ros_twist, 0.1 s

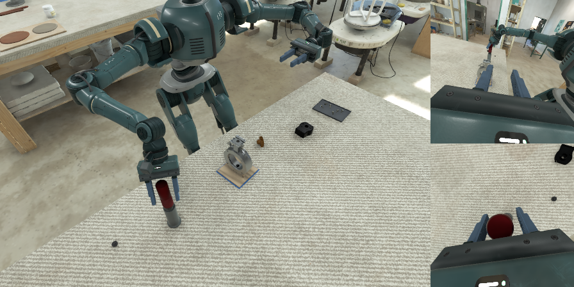R 536 -498 168, 44 -24 -87, -48 -88 0, 58. L 430 133 318, -1 -100 -9, -100 1 0, 40. Base. Camera 973 -618 836, -56 40 -73, 63 78 -5

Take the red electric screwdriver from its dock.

right_twist: {linear: {x: -0.001, y: 0.004, z: 0.000}, angular: {x: 0.00, y: 0.00, z: 0.00}}
right_gripper: {position: 0.018}
left_twist: {linear: {x: 0.000, y: 0.000, z: 0.000}, angular: {x: 0.00, y: 0.00, z: 0.00}}
left_gripper: {position: 0.040}
cmd_vel: {linear: {x: 0.000, y: 0.000}, angular: {z: 0.00}}
